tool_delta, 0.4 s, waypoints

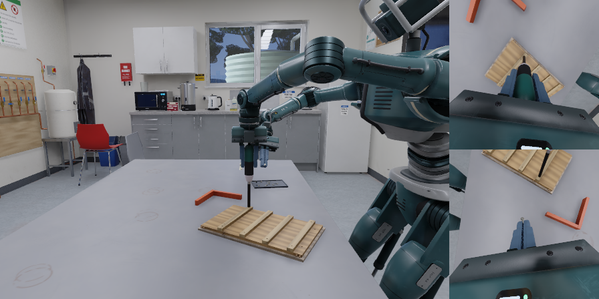R 153 278 1125, -9 79 -60, -97 -21 -13, 2. L 78 227 927, 0 100 0, 100 0 -8, 30. Base. Camera 404, 0 19 98, 100 1 0

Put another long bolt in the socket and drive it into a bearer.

R499500500500500501498 L500500507500500500470 B500501500
